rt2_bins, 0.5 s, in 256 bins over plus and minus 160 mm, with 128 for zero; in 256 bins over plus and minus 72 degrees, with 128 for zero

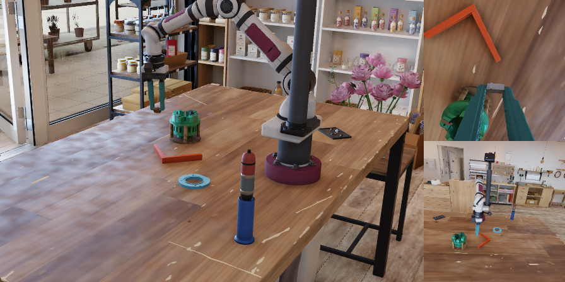R 475 42 148, -3 -6 -100, 96 28 -4, 24. Camera -580 1514 665, 47 -82 -33, -86 -51 3

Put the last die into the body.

0 135 49 129 166 135 94 255
